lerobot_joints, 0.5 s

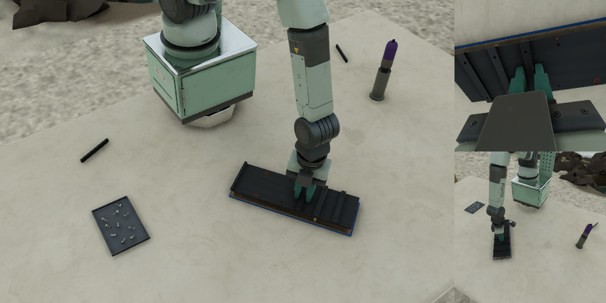R joints -9 56 -4 105 9 19 54, 463 21 37, 0 0 -100, -82 -58 0, 18. Camera 944 -500 898, -59 36 -72, 53 85 -1
{"j1.pos": -9.1, "j2.pos": 55.9, "j3.pos": -3.6, "j4.pos": 104.9, "j5.pos": 8.7, "j6.pos": 19.3, "j7.pos": 53.7, "grip.pos": 19}

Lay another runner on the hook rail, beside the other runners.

{"j1.pos": -9.0, "j2.pos": 55.3, "j3.pos": -3.6, "j4.pos": 105.1, "j5.pos": 8.8, "j6.pos": 19.9, "j7.pos": 53.7, "grip.pos": 29}
